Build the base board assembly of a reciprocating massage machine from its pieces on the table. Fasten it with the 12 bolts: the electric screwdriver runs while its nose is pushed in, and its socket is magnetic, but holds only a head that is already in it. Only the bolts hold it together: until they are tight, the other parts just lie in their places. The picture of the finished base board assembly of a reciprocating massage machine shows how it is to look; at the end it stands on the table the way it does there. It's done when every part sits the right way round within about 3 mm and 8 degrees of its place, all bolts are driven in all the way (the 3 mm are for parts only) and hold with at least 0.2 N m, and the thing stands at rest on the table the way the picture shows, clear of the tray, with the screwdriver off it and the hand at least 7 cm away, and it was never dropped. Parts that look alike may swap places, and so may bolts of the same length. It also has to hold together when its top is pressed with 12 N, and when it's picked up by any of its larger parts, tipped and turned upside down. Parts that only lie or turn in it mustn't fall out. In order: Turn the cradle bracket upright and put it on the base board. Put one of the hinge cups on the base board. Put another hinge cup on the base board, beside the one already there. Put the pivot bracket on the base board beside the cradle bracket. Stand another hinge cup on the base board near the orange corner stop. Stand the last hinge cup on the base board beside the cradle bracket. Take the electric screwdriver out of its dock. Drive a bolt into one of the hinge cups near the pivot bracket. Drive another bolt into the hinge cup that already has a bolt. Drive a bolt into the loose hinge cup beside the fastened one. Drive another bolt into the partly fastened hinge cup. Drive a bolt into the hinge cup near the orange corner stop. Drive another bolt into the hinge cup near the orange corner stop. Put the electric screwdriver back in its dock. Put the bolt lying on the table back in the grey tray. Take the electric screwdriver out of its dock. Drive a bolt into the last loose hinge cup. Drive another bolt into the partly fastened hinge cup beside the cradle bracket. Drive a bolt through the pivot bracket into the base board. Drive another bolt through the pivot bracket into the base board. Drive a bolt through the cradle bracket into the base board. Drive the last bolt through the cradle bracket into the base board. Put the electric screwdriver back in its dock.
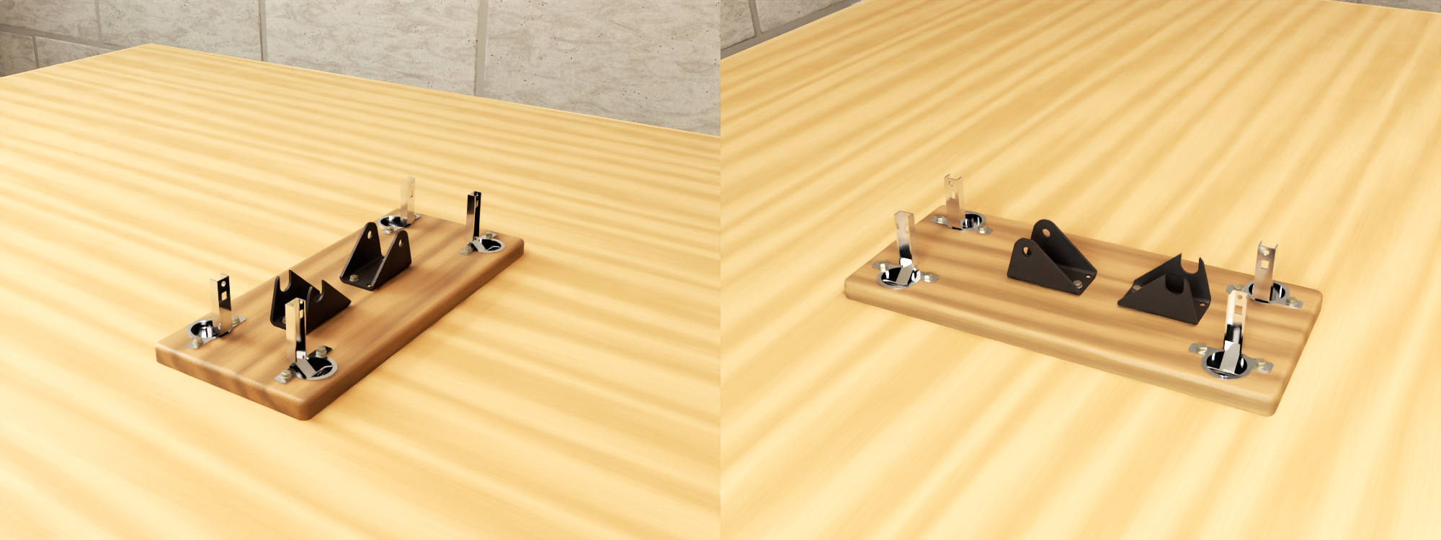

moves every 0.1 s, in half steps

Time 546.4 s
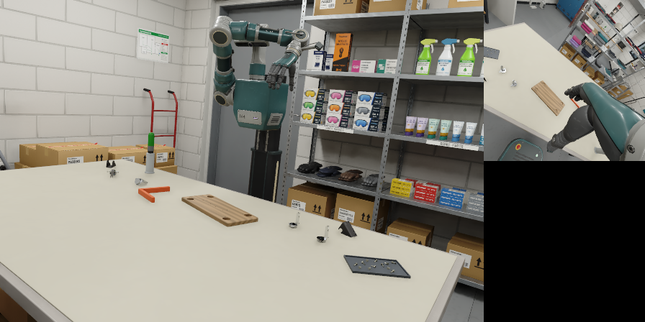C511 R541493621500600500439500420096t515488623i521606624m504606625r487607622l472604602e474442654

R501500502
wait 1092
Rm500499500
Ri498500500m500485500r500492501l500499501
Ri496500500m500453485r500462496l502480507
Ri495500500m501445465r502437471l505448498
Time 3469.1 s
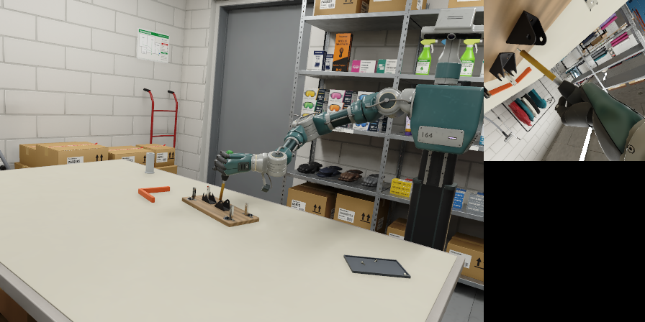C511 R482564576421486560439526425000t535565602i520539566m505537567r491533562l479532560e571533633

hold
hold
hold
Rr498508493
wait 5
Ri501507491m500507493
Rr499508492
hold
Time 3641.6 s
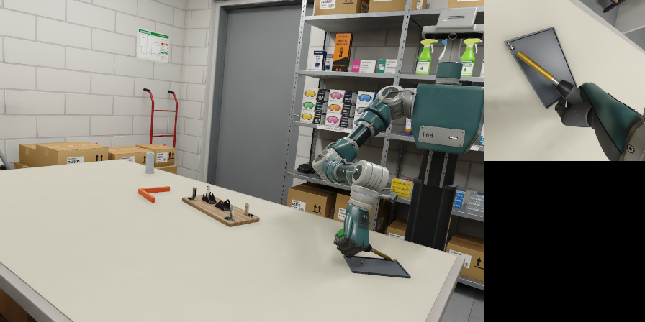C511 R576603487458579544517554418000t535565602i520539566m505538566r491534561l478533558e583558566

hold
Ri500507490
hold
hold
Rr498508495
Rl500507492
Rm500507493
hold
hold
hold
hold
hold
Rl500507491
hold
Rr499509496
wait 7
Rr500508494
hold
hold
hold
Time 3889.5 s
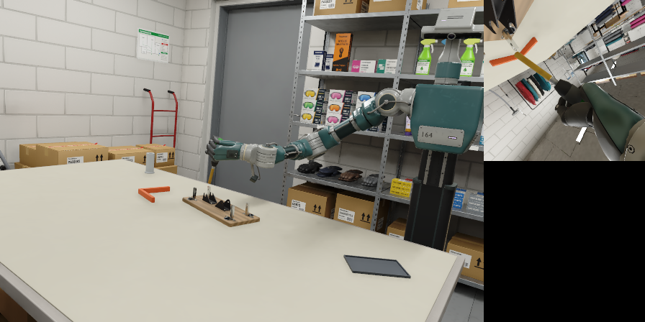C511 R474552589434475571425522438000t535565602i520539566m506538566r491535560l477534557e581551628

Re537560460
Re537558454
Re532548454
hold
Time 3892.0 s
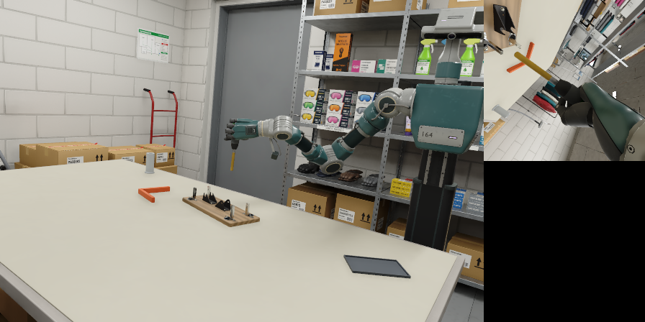C511 R489542606433510573427509432000t535565602i520539566m506538565r491535560l477534557e599563633

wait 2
Rr498509497
hold
Rm499508494
hold
B500498500
Rr499509496 B499494500
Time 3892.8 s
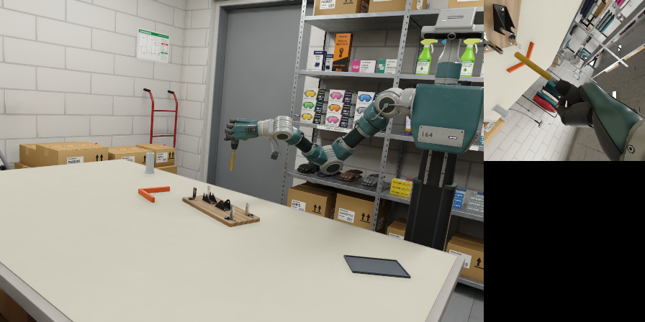C511 R489542606433509574427509432000t535565602i520539566m505538566r490535560l477534557e599563633

Ri501507491 B498490500
B498486500
B497482500
Rm500508494r499509496 B497478500
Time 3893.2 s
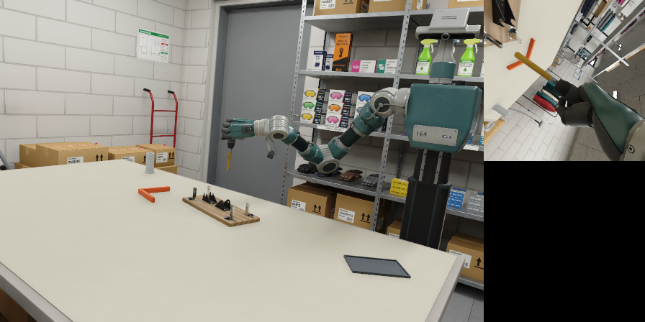C511 R485542610433509574427509432000t535565602i520539566m505538566r490535560l477534557e595563637

B496475500
B496471500
B495468501
B495465501
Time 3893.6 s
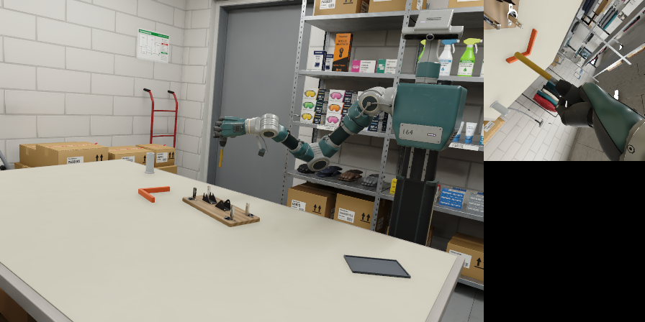C511 R478542617433509574427509432000t535565602i520539566m505538566r490535560l477534557e586563646

B494462500
B494459500
Ri501507490 B493457500
B493455500
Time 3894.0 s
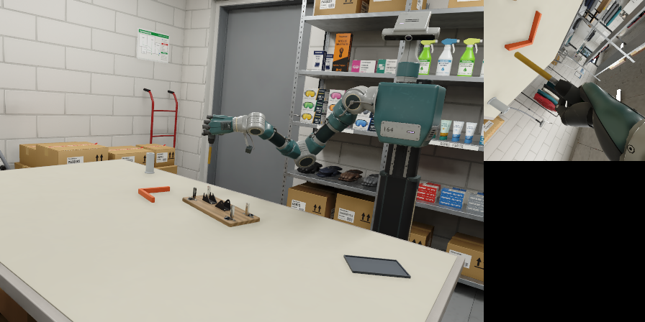C511 R464542631433509573427509432000t535565602i520539566m505538566r490535560l477534557e573563659

B493454500
B493452500
B492450500
Rm500507493r500509496 B492449500
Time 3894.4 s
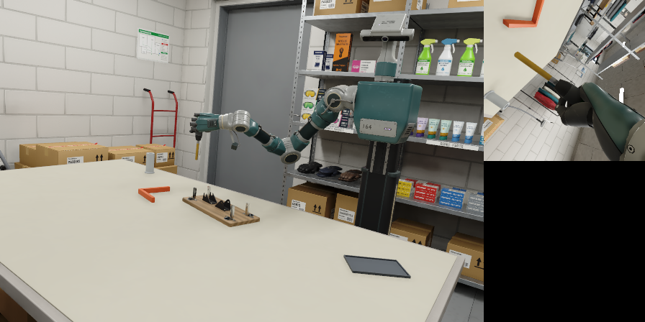C511 R449542647433509573427509432000t535565602i520539566m505538566r490535560l477534557e558563674

B492449501
B492449501
B492449500
B492449500
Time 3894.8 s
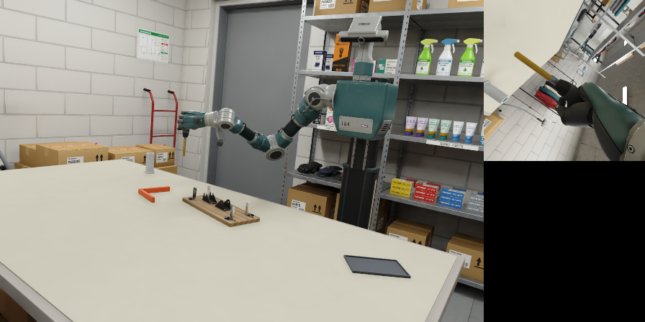C511 R433542663433509573427509432000t535565602i520539566m505538566r491535560l477534557e543563690

Rm500508494r498509496 B492449500
B492450500
B493452500
Rl500506494 B493454501
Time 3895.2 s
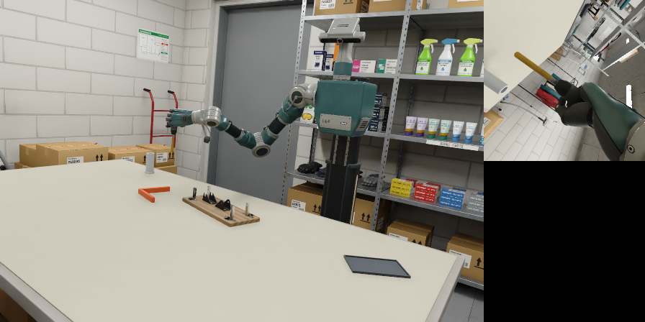C511 R417542679433509573427509432000t535565602i520539566m506538566r490535560l477534557e527563706

Ri500508491 B493455501
B493457500
Rr499509497 B494460500
B495463500
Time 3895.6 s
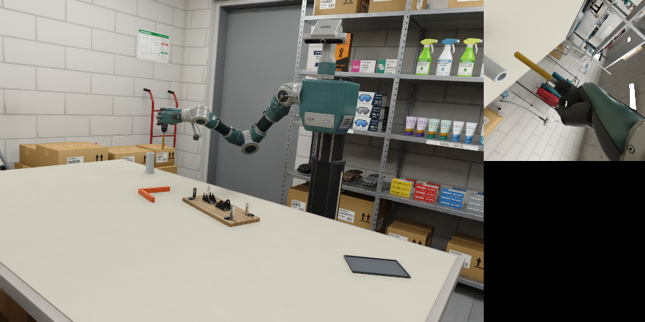C511 R406542691433509573427509432000t535565602i520539566m506538566r490535560l477534557e514563720

B495466500
B495468500
Rl501506493 B495472500
B496475500
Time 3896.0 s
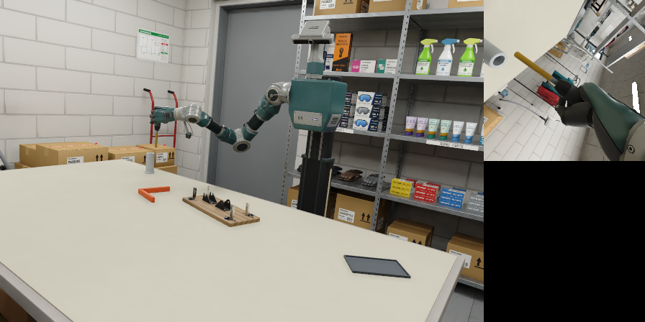C511 R394542702433509573427509432000t535565602i520539566m506538566r490535560l477534557e504563730

B497479500
Ri501507490 B498483501
B498487500
Rr499508496 B499491500
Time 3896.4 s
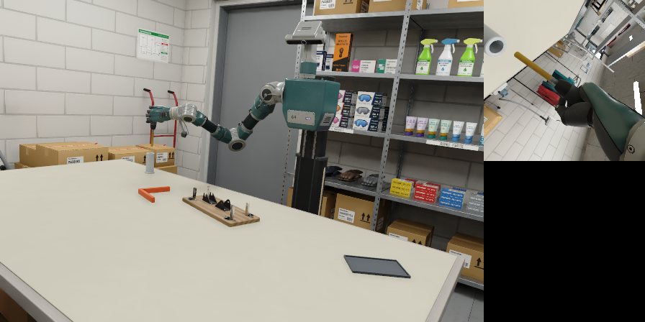C511 R388542708433509573427509432000t535565602i520539566m506538566r490535560l477534557e498563735

B499495500
hold
hold
Rl500506492
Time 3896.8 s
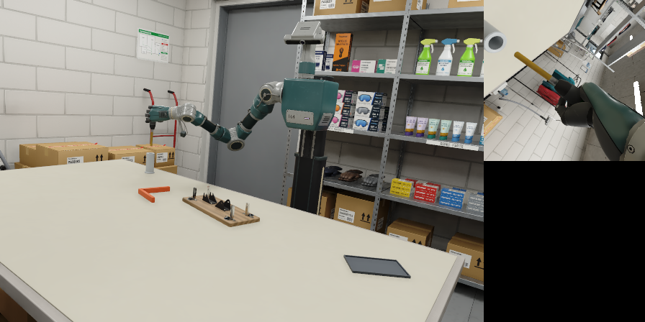C511 R388542709433509573427509432000t535565602i520539566m506538566r490535560l477534557e497563736

hold
hold
hold
hold
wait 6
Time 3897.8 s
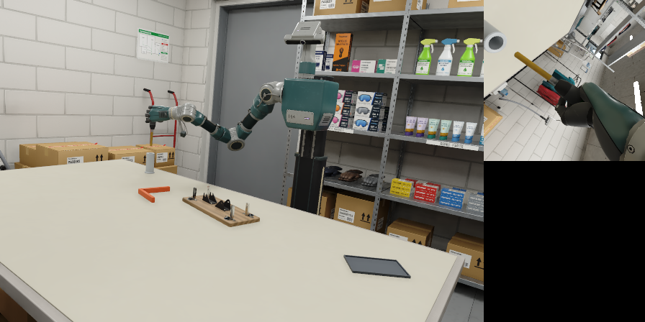C511 R388542709433509573427509432000t535565602i520539566m506538566r490535560l477534557e497563736

R504498500
R507498497l501506493 B500498500
R512498493 B500495500
R514498492 B500492500
R516498491 B500491500
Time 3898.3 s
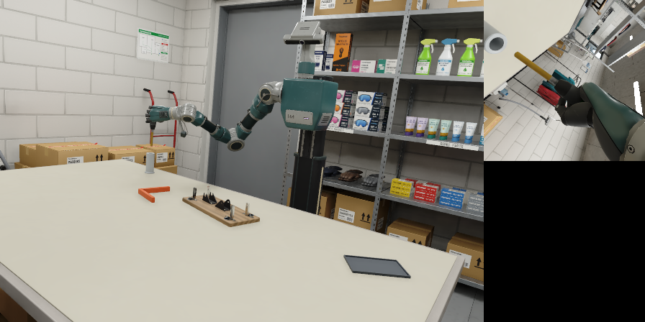C511 R388542708433509573427509432000t535565602i520539566m506538566r490535560l477534557e496563737

R519496488 B500489500
R523496484 B500488500
R525496483 B500486500
R527498482m499507493 B499486500
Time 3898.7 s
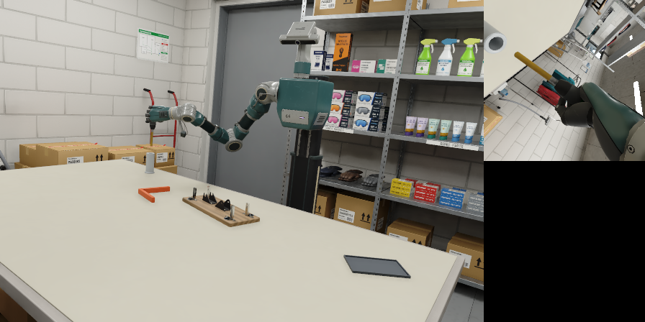C511 R388542708432509573427509432000t535565602i520539566m506538566r490535560l477534557e494565739

R527498482 B499485500
R527496482 B500485500
R526498480i500508490 B500484500
R526500480 B500485500
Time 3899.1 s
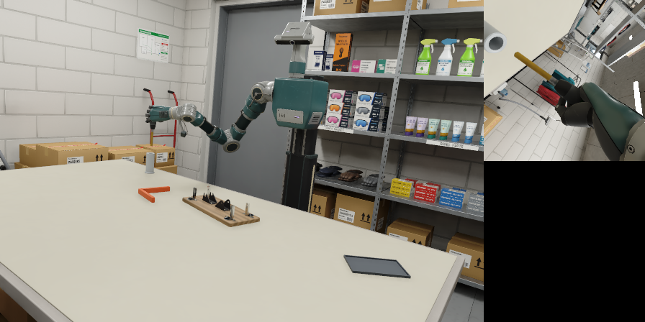C511 R388542708432509573428509432000t535565602i520539566m505538565r490535560l477534557e490567742

R525496483l500506494 B499485500
R525496483m500508494 B499486500
R522498486 B500488500
R519498488 B500490500
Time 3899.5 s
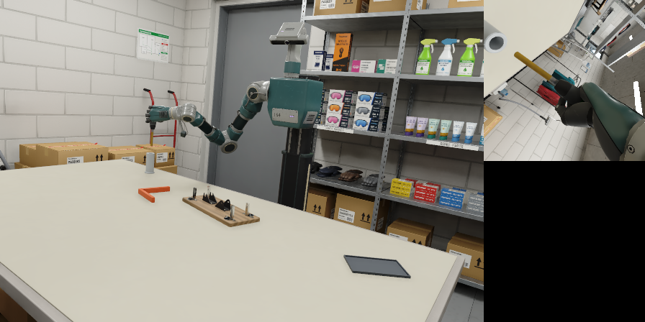C511 R388542709432509573427509432000t535565602i520539566m505538566r490535560l477534557e487568744

R516498487 B500491500
R513496490 B500493500
R511496495 B500495500
hold
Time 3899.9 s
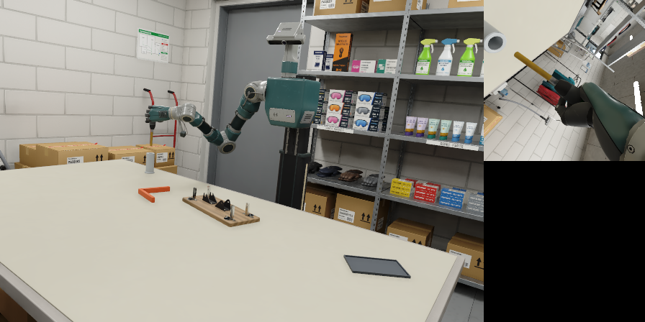C511 R388542708433509573427509432000t535565602i520539566m505538566r490535560l477534557e485569745

hold
Rr499509497l501506493
hold
hold
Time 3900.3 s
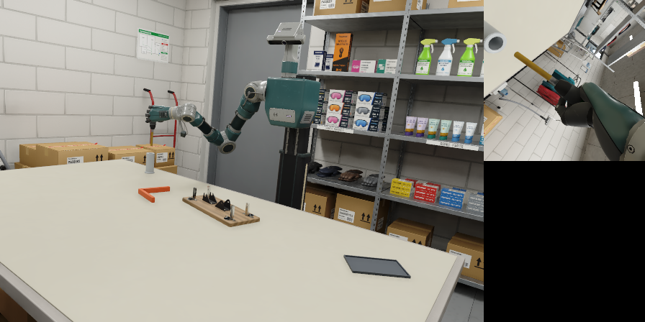C511 R388542708433509573427509432000t535565602i520539566m505538566r490535560l477534557e485569745

hold
hold
Ri501507491
hold
hold
Rm500508494
hold
Rr498509496
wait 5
R503500503r499509496
R502504506m500507493
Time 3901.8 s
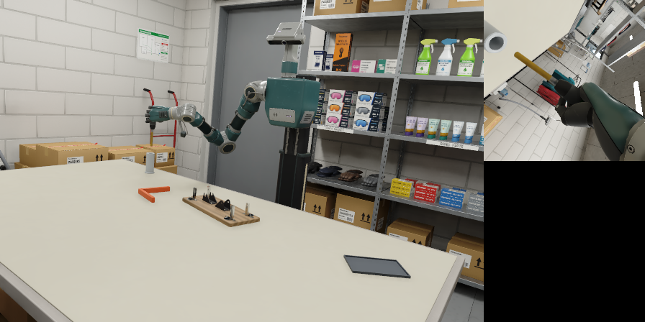C511 R388542709432509573427509432000t535565602i520539566m505538566r490535560l477534557e485569745

R502512510497500499500i501507490
R502518510
R503518507497500499500
R502512504r499509496
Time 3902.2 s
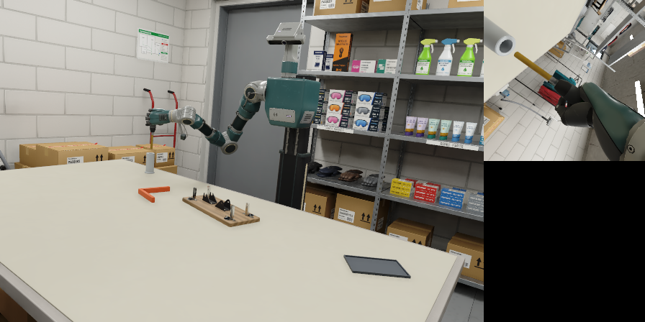C511 R388546711433511573427509432000t535565602i520539566m506538566r490535560l477534557e488570746

R503506501497500499500
hold
hold
hold
Rm500508494
Rl500506492
hold
hold
Ri500508491r499509496
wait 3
Rl501506493
hold
hold
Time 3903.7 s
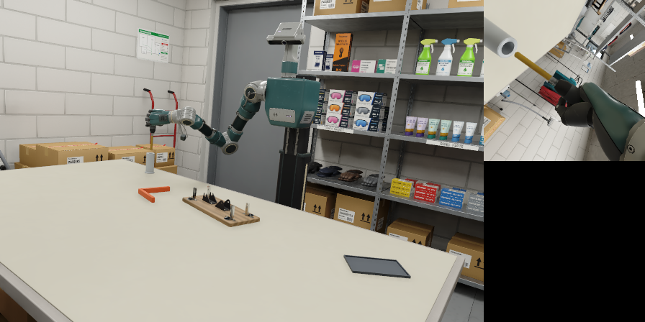C511 R388547711433511573427509432000t535565602i520539566m506538566r491535560l477534557e488570746

Rr499509497
hold
Ri501507490
hold
hold
hold
hold
Rl500506494
hold
hold
hold
hold
hold
hold
hold
hold
Rl501506493
Rm499508493
hold
Ri500507490
Rr499508496
hold
hold
hold
hold
hold
Rm500508494
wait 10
Rm500508493
hold
Rl500506493
hold
hold
Ri501508491
hold
hold
hold
Rr498509497
hold
Rm500508494
Rl501506492
hold
Rr499509496
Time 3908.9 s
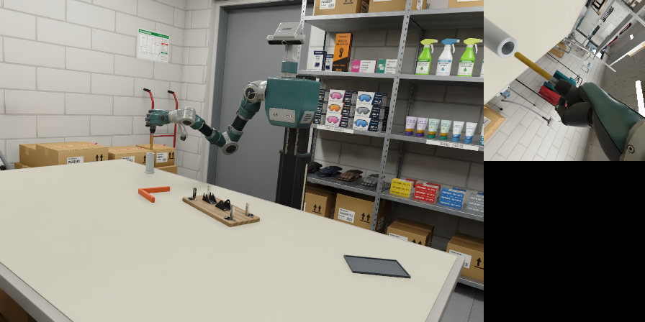C511 R388547711433511573427509432000t535565602i520539566m506538566r490535560l477534557e488570746

hold
R501500502
R500506500i501507490
R500516500l500506493
R500524500r499509496
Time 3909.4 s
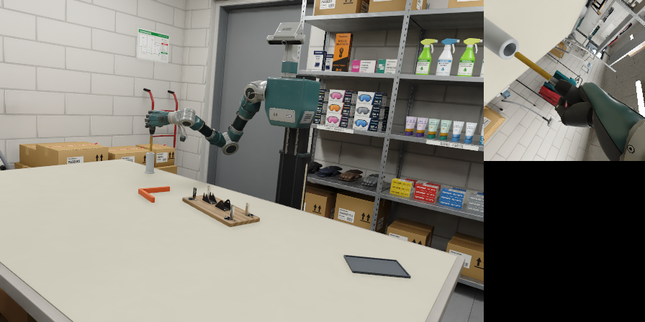C511 R387549711433511573428509432000t535565602i520539566m506538566r490535560l477534556e489571746

R501534502
R500542500
R502550499
R504554500
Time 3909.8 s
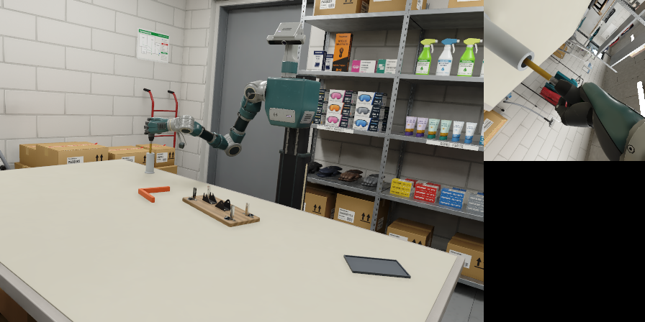C511 R386558711433511573427509432000t535565602i520539566m506538566r490535560l477534556e493573745

R504552500
R504548500l501507494
R504538498e511504500
R504528498
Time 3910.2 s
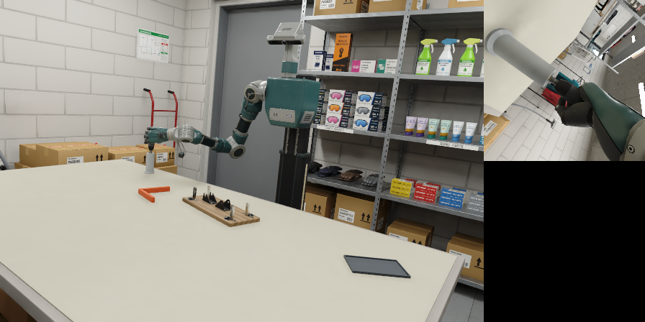C511 R387569710433511573427509432000t535565602i520539566m506538566r490535560l478534557e498574744

R503520501i500507490
R503518501
R503514501r500509497
R502508499
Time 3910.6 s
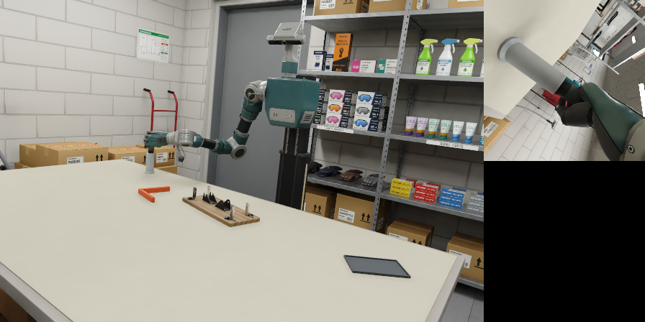C511 R387573711433511573427509432000t535565602i520539566m506538566r490535560l478534557e499575744

hold
R504500500
Rl500506493
Rr498509496
hold
R504500500500500500500
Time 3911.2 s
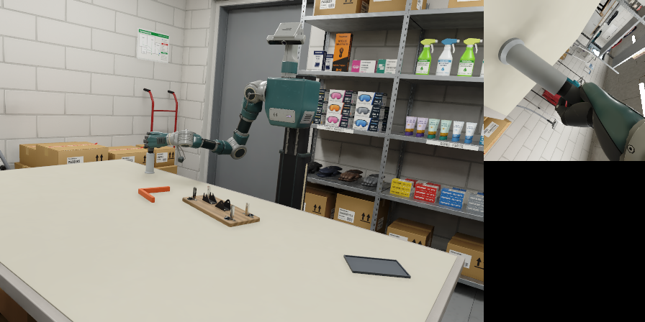C511 R387574711433511573427508432000t535565602i520539566m506538566r490535560l477534557e499575743

Rm500507493
Ri500502499m500501499r500501499l501501499
Rt499494506i500497512m500500503r500501501
Rt497478518i500504539m500504526r500498513l501499506
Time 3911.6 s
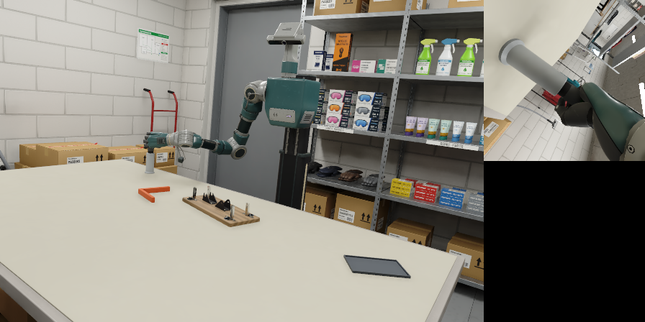C511 R387574710433511573427508432000t535561605i520538573m506537569r490534562l477533559e499575743

Rt488448524i502534557m499532552r498516547l500503528
Rt485439516i503562547m499554552r496552559l497530548
Rt487450505i501562520m499562532r497567546l494561541
Rt489470497i499534500m500535509r499553516l496564517
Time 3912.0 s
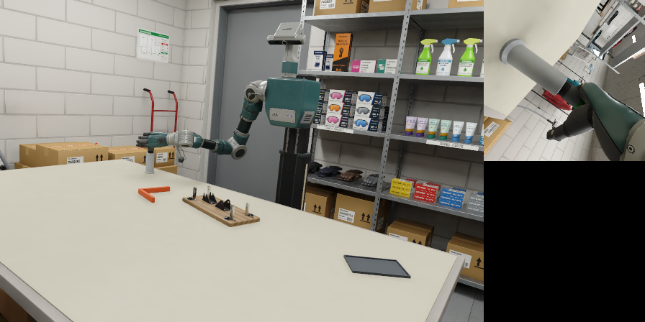C511 R387574711433511573427508432070t522503627i523592628m504585625r487576622l475559607e499575743

Rt493485496i499514496m500517500r501524500l497544496
Rm500509500r500513498
Rl500507496
hold
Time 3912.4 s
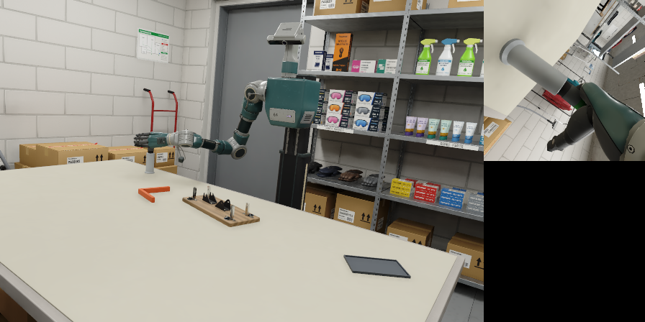C511 R387574711433511573427508432096t515489623i521603625m504606626r487606622l472603603e499575743

Rt500499500i500503499l500502499
R504498498l500499501
R509498492
R518498481l500499500
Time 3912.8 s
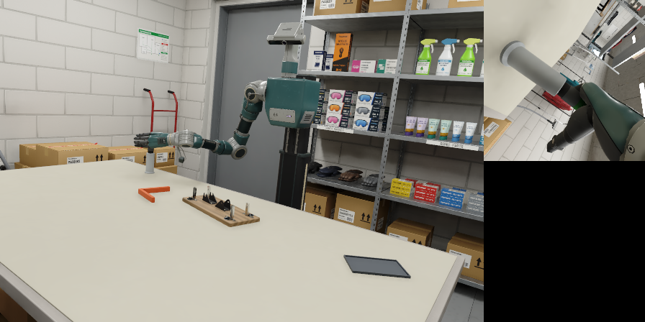C511 R388574709433512573427509432096t515488623i521605625m504606626r487607622l472603603e500576743

R531498470l500501499
R537496460
R542498456l500500501
R541498454
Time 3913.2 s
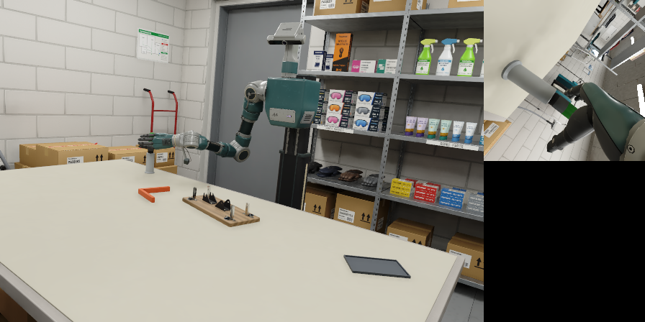C511 R396574701433511573427508432096t515488623i521605625m504606626r487607622l472604602e503578738

R540500457l500500501
R536498463l500501499
R528498473e508504488
R517500484
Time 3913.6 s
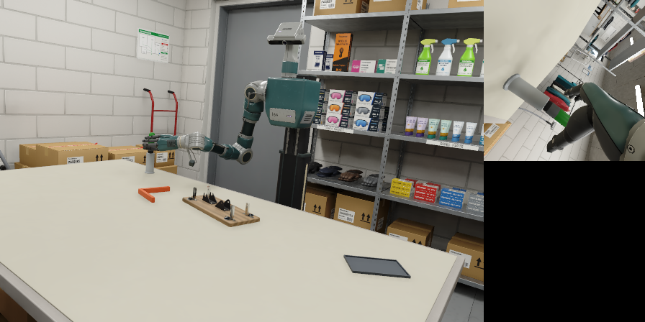C511 R402574694433511573427508432096t515488623i521605625m504606626r487607622l472604602e507580734

R508498494l500499501
hold
Rl500499501
Rl500501499
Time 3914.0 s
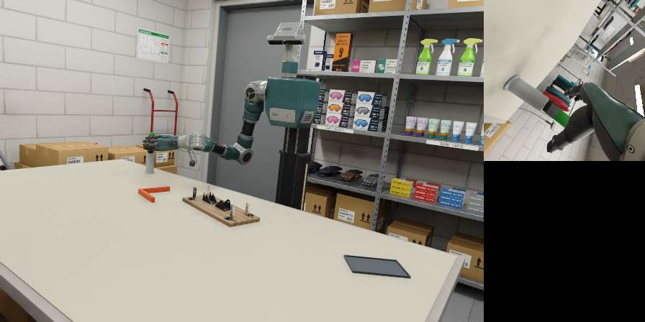C511 R403574693433511573427508432096t515488623i521605625m504606626r487607622l472603603e507580733

hold
hold
hold
hold
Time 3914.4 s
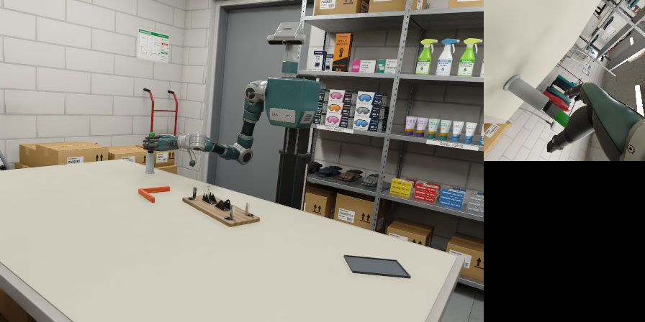C511 R403574693433511573427508432096t515488623i521605625m504606626r487607622l473601604e507580733

hold
hold
hold
hold
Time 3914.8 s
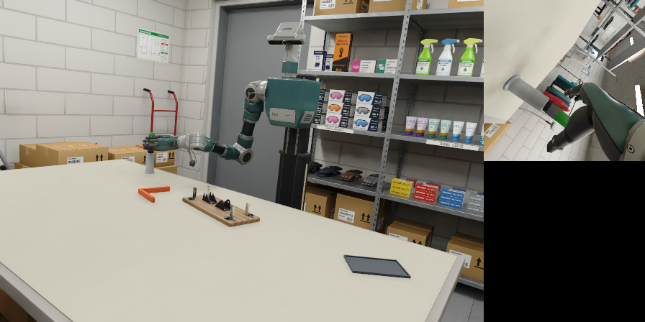C511 R403574693433511573427508432096t515488623i521605625m504606626r487607622l473601604e507580733

done
